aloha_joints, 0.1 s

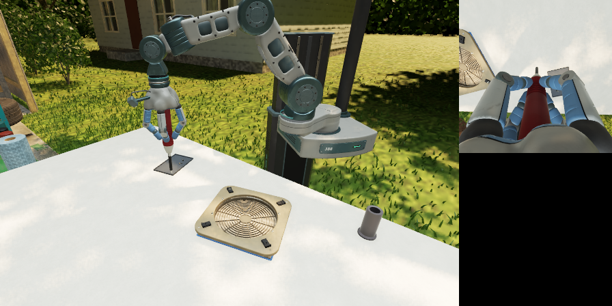R joints 58 36 29 85 1 67 89, 114 -572 201, -1 1 -100, -100 7 1, 27, tips 0 -21 156, 23 0 156, 0 25 156, -23 0 157. Torso joints 580. Base. Camera 879 -498 523, -87 15 -47, 18 98 0
[1.020, 0.621, 0.503, 1.477, 0.013, 1.171, 1.558, 0.17, 0.000, -0.021, 0.156, 0.023, 0.000, 0.156, 0.000, 0.025, 0.156, -0.023, 0.000, 0.157, 0.580, 0.000, 0.000, 0.000]

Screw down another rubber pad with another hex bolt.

[0.977, 0.580, 0.445, 1.562, 0.008, 1.144, 1.280, 0.08, 0.001, 0.000, 0.145, -0.013, -0.001, 0.133, 0.003, -0.012, 0.131, 0.018, -0.001, 0.127, 0.580, 0.000, 0.000, 0.000]
